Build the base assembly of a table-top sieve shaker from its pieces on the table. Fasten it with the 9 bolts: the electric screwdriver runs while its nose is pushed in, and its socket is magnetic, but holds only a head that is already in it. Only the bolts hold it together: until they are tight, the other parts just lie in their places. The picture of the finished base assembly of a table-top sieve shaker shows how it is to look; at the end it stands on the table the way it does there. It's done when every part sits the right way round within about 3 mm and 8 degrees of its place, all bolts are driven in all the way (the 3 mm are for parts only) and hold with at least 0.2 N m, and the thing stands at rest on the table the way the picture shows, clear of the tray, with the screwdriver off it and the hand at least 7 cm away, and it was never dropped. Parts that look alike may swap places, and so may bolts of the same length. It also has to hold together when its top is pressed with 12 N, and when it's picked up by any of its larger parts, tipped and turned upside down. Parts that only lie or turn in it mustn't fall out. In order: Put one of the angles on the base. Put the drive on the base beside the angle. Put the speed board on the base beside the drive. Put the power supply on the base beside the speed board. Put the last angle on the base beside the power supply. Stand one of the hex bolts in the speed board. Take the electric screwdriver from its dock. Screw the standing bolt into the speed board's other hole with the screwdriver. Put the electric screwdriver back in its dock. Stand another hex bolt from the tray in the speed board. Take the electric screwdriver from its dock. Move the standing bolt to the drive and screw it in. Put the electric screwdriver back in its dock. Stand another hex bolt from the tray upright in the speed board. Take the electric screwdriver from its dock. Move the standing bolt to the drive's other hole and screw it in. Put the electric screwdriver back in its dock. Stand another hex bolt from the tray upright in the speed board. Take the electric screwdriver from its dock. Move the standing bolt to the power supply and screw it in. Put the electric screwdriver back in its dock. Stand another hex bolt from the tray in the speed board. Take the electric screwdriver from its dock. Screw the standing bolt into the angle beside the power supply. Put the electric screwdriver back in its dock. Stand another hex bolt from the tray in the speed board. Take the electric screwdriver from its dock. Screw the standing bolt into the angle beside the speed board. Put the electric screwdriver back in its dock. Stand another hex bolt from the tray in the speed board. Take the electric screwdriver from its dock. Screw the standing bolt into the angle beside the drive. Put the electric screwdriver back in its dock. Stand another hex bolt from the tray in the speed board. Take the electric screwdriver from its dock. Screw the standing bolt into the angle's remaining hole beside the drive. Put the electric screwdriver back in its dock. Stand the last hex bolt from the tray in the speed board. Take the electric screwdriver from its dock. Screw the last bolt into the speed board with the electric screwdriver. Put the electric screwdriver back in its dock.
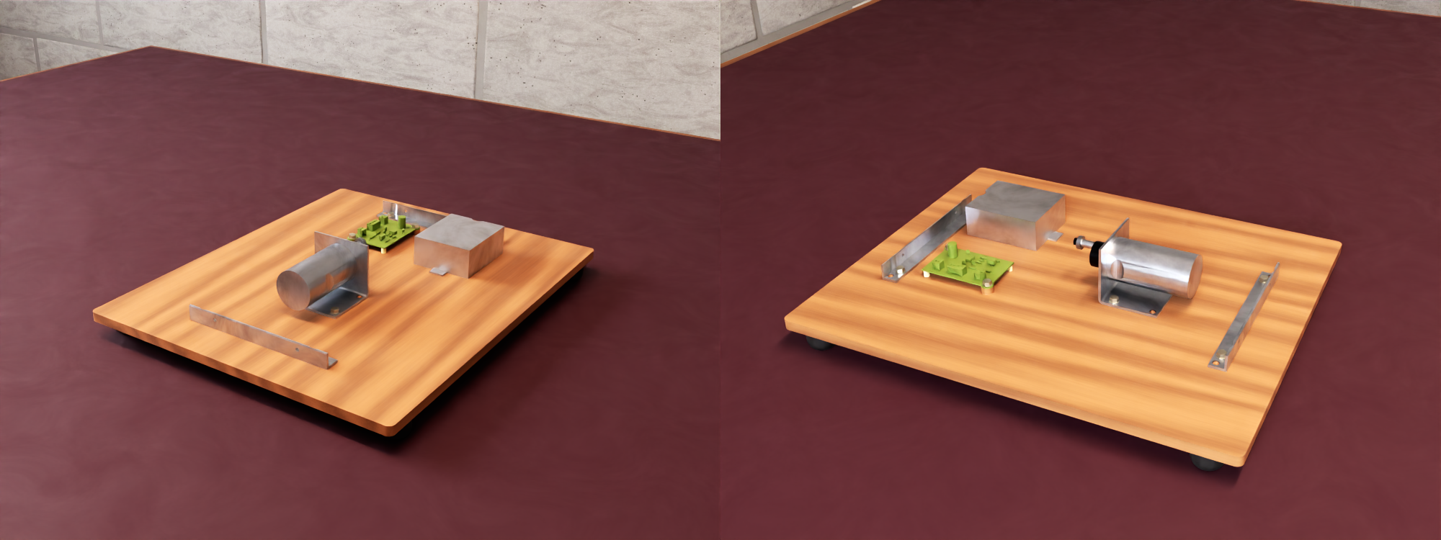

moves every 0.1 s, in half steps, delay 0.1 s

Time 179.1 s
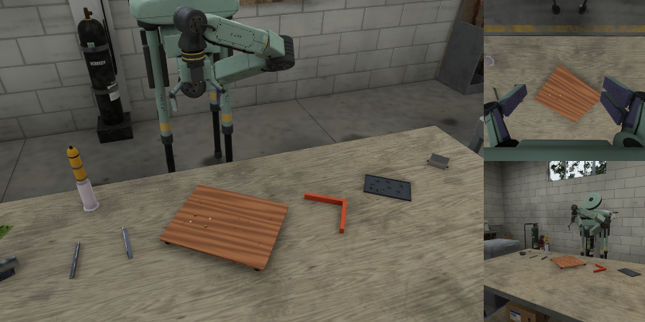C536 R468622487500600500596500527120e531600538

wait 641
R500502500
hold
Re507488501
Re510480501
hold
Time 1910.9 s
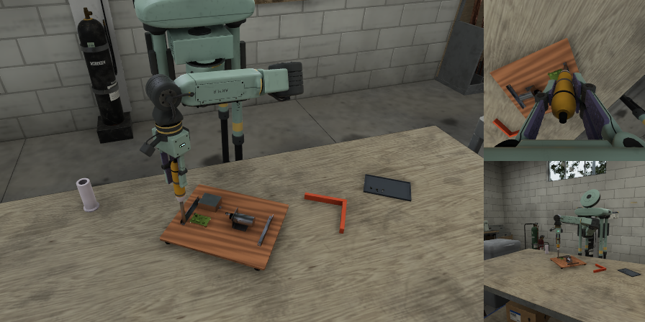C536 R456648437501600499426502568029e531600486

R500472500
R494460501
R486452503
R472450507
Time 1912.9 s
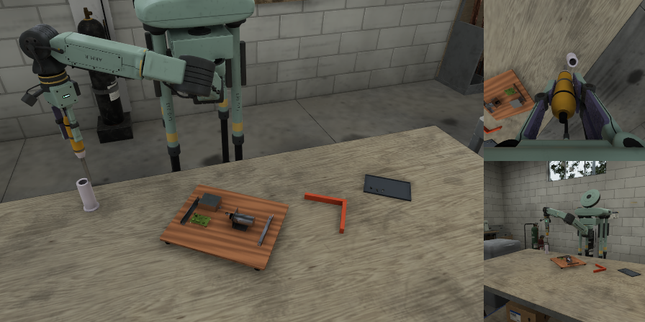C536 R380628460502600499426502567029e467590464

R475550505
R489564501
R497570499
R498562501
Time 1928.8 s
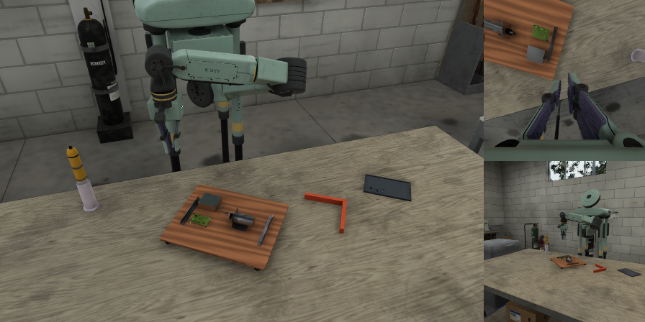C536 R458642466500600500400500497012e540603496

R596522512501472497500e555502602
R598520511502472499500
R599518508500472500500e541508601
R606520504500470500500e533496610
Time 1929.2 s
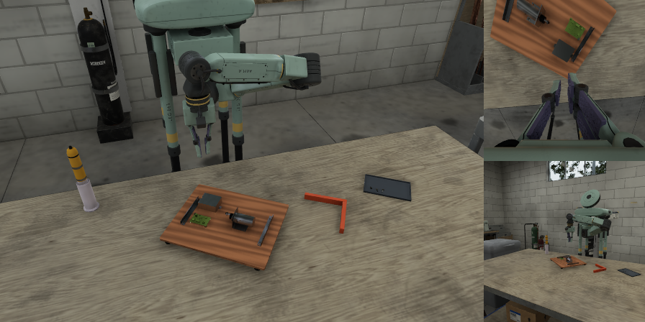C536 R479647468500600500403501475012e551605517

R609520505499472498500
R607520506499472498500
R605524507502472499500e512518585
R602524509502472499500e499490588
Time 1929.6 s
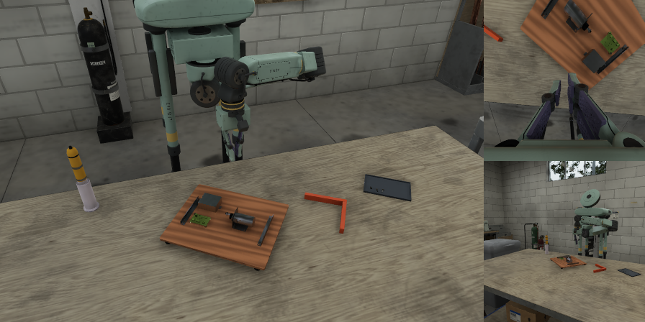C536 R500651469500600500409500457012e556608539

R600520510499472498500
R600516510499472498500
R599518508500472500500
R601520507499472498500
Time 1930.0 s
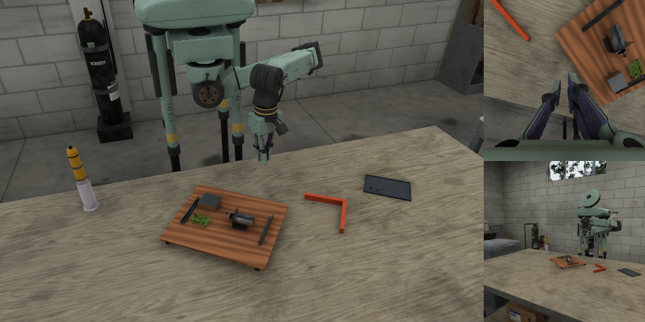C536 R524656470500600501422500437012e556609553

R600524510499472498500
R597526509499472498500
R601524507499472498500
R600520506499472498500
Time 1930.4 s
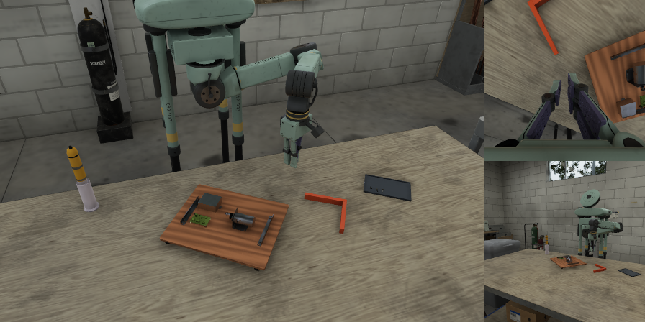C536 R544660472500600500435500424012e556613561

R602518506501472497500
R602520506502472499500
R606522504499470498500
R603524504499472498500
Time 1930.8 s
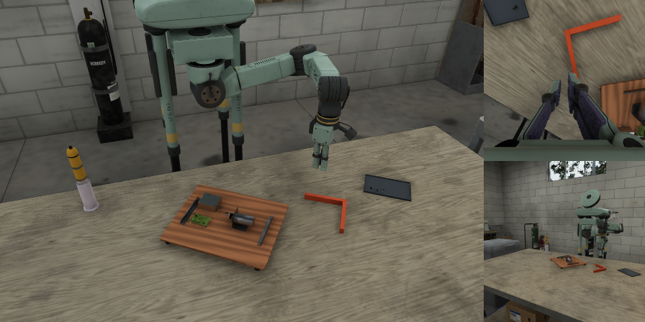C536 R566665473499600501453500412012e556615562

R600522503499472498500
R599520504499472498500
R601520505499472498500
R599524504499472498500
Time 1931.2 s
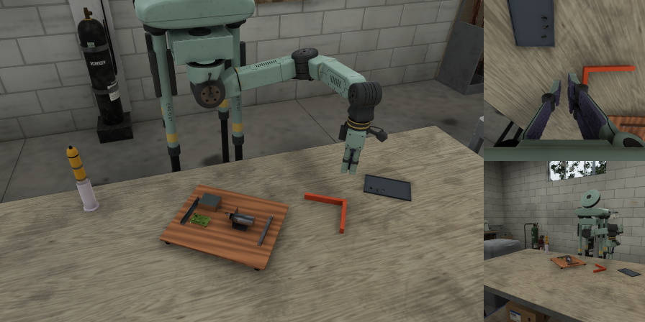C536 R589670474499600500474500404012e557618557

R587534504501476497500
R574542501501482497500
R553546500499488498500
R534548499498494497500
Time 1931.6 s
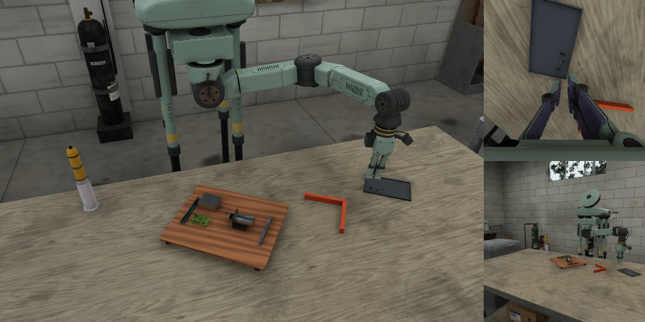C536 R607677475499600501490500401012e559622551

R520540498499498498500
R511526496
R505514497
hold
